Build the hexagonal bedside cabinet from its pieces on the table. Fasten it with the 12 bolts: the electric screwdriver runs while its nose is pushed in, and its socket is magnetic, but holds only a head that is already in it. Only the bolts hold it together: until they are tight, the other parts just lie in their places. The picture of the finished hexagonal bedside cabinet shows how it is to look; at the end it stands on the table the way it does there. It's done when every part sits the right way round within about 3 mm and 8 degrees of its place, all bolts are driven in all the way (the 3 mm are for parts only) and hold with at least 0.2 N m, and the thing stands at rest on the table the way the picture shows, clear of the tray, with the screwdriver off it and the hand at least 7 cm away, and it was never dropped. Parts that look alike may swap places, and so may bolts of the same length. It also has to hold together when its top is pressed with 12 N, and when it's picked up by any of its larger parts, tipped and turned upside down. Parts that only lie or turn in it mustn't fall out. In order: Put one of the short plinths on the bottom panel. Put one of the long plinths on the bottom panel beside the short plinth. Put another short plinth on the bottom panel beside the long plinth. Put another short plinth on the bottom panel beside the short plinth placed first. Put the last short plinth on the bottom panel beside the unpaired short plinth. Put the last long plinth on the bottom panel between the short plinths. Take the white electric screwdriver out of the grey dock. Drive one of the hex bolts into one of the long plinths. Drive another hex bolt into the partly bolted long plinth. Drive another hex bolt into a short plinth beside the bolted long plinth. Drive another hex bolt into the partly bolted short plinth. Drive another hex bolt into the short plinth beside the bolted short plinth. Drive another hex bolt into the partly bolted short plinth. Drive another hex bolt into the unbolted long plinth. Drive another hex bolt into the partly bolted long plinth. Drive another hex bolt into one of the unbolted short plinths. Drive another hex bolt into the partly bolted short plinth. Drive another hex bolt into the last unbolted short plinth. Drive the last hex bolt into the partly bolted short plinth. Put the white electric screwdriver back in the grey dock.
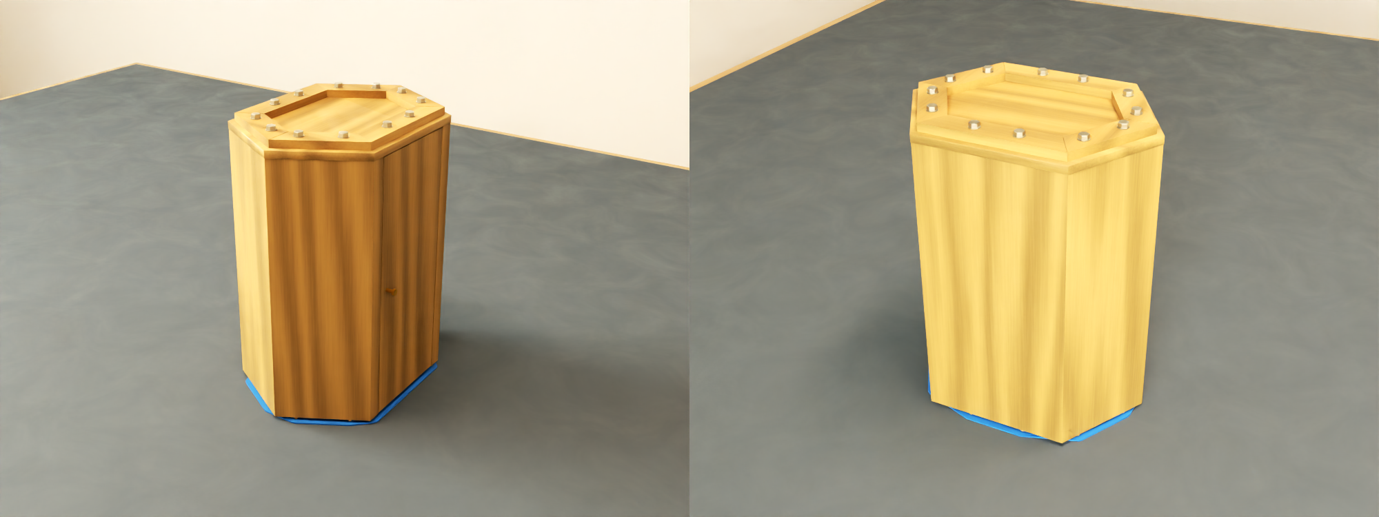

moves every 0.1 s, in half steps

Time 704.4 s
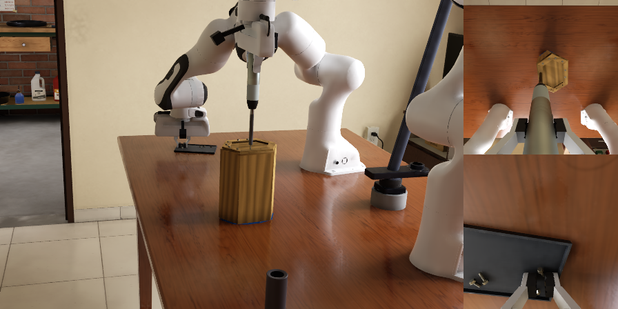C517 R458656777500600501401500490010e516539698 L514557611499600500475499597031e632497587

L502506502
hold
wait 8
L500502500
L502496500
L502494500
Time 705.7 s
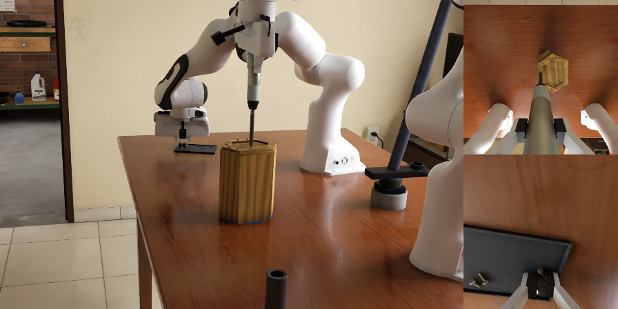C517 R458656777500600501401500490010e516539698 L515557611499600500475500597031e633498588

hold
hold
L500500502
L500504500
L500508498
L498506498
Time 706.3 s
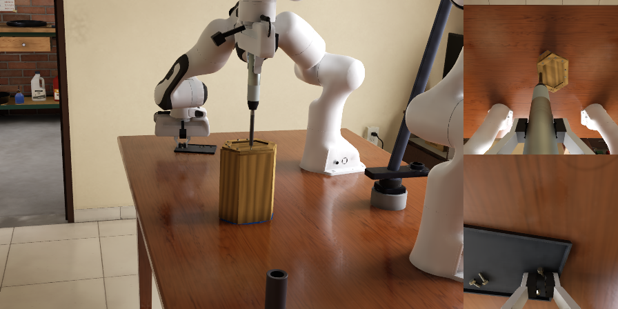C517 R458656777500600501401500490010e516539698 L515558611499600500475500597031e633498588

hold
hold
hold
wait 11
R500500500500500500497 L500500500
L502504500
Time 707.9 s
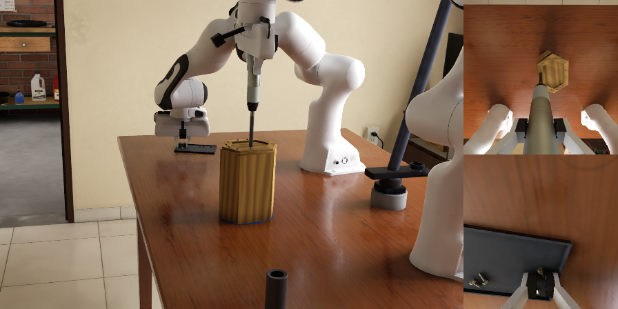C517 R458656777500600501401500490009e516539698 L514559611499600500475499597031e633498588

L502508500
R500500500500500500497 L502508500
L500508498
L500510498
hold
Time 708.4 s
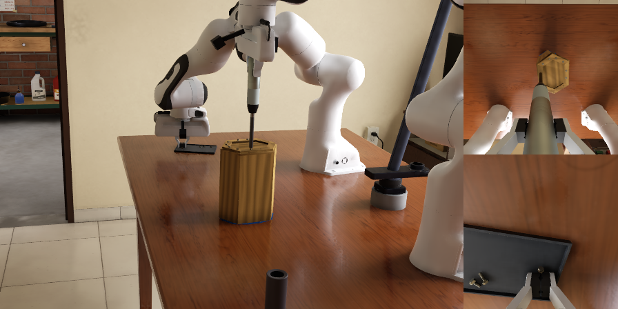C517 R458656777500600501401500490002e516539698 L515560611499600501475499597031e633497588

L502508500
R500502500500500500507
L500506502
hold
hold
